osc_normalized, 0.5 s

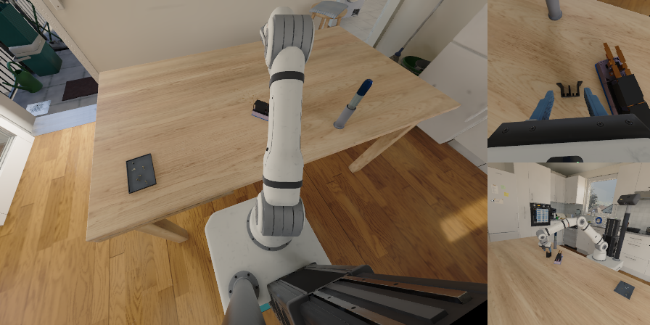R 567 -305 843, -47 -28 -84, -52 86 0, 54. Base. Camera -13 126 1338, 48 -18 -86, -35 -94 0

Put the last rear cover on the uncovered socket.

[0.076, 0.053, -0.086, -0.229, 0.356, -0.008, 0.01, -0.002, 0.000, 0.001]
